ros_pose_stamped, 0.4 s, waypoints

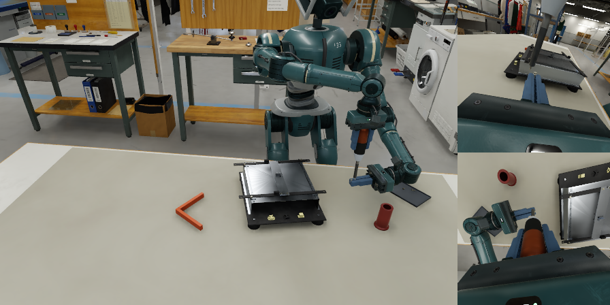R 548 3 254, 0 0 -100, 0 -100 0, 34. L 551 9 101, 0 -100 -9, -100 0 0, 2. Base. Camera 1438 -528 822, -84 9 -53, 11 99 -2
right_pose: {position: {x: 0.5484, y: 0.0031, z: 0.2535}, orientation: {x: -1.000, y: -0.002, z: -0.001, w: 0.000}}
right_gripper: {position: 0.0344}
left_pose: {position: {x: 0.5512, y: 0.0088, z: 0.1006}, orientation: {x: 0.523, y: -0.523, z: 0.475, w: 0.476}}
left_gripper: {position: 0.0018}
base: {forward: 0.0000, left: 0.0000, turn_left: 0.000}

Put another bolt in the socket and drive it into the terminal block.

right_pose: {position: {x: 0.5485, y: 0.0033, z: 0.2542}, orientation: {x: -1.000, y: -0.002, z: -0.001, w: 0.000}}
right_gripper: {position: 0.0000}
left_pose: {position: {x: 0.5502, y: 0.0084, z: 0.1012}, orientation: {x: 0.523, y: -0.523, z: 0.475, w: 0.476}}
left_gripper: {position: 0.0004}
base: {forward: 0.0000, left: 0.0000, turn_left: -0.001}
